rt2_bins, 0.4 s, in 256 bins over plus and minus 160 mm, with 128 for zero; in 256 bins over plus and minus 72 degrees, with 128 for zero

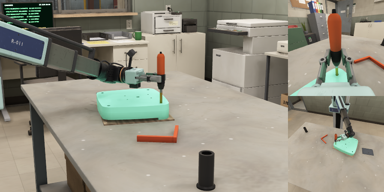R 759 168 163, 62 -78 0, -78 -62 0, 30. Base. Camera 43 -1250 473, 40 88 -23, 91 -42 -1

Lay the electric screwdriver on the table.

0 127 129 163 128 128 128 202 128 128 128
